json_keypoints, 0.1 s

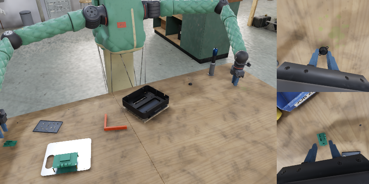R 627 -903 82, -1 0 -100, -94 33 0, 39. L 701 612 34, 0 0 -100, 95 -32 0, 27. Camera 1693 -548 913, -76 31 -57, 39 92 -2
{"right": {"points": [628.1, -902.4, 202.1, 655.2, -912.6, 82.0, 599.6, -892.9, 82.2]}, "left": {"points": [700.3, 611.9, 154.0, 722.7, 604.4, 34.1, 678.5, 619.3, 34.0]}}

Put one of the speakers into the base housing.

{"right": {"points": [628.3, -902.2, 202.1, 655.5, -912.5, 82.0, 599.8, -892.7, 82.3]}, "left": {"points": [701.5, 612.2, 156.3, 719.2, 606.2, 36.4, 684.3, 618.0, 36.3]}}
